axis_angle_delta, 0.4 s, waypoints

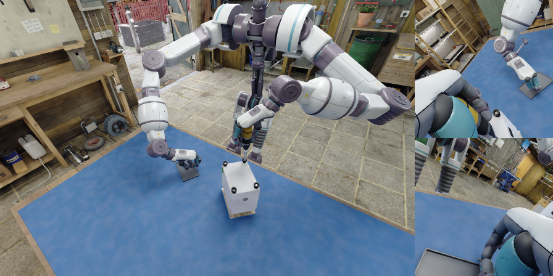R 577 -51 31, -14 15 -98, -69 69 21, 0, tips 24 50 132, 28 67 135, 9 54 80. L 516 220 316, 3 -2 -100, -80 60 -3, 25, tips 21 -34 153, 33 -77 154, 9 -82 154. Base. Camera 1087 480 843, -60 -49 -64, -60 80 -5

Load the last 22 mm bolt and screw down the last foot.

right position: 0.0 0.0 -0.1; rotation: 0.22 0.97 -0.10 0.1; gripper: 0.1; thumb: 0.1 0.3 -0.2; index: 0.1 -0.4 -0.2; middle: 0.0 0.2 -0.2
left position: 0.0 0.0 -0.4; rotation: -0.02 0.78 -0.63 0.1; gripper: 1.0; thumb: 0.0 -3.4 -1.2; index: -0.2 1.1 -0.4; middle: -0.1 2.3 -1.0
base: 0.0 0.0 0.0
